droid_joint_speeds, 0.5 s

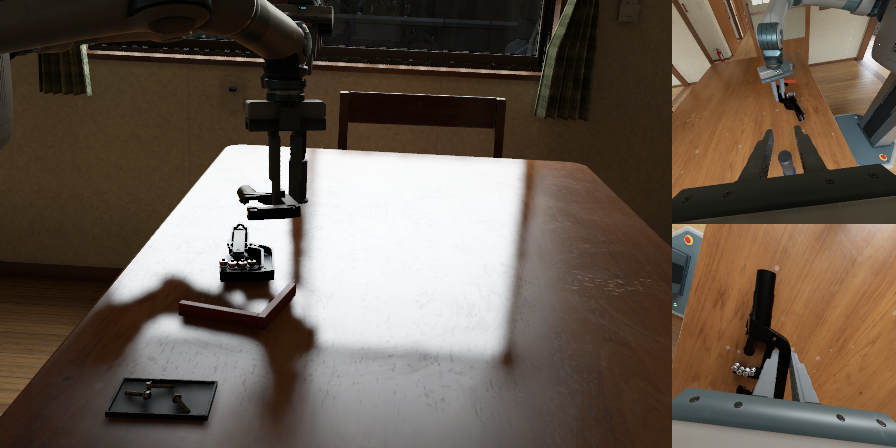R joints 104 5 -111 85 104 -77 -32, 619 39 103, 3 -8 -100, 95 30 0, 20. L joints 85 66 -69 80 -43 89 -70, 602 369 285, 0 -80 -59, -100 0 0, 38. Torso joints 605. Base. Camera 748 -1251 490, -3 95 -31, 100 5 4

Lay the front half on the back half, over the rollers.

[-0.13, 0.08, -0.02, 0.04, -0.08, 0.15, 0.22, 1.00, 0.00, 0.00, 0.00, 0.00, 0.00, 0.00, 0.00, 0.70, 0.000, 0.000, 0.000, 0.000]
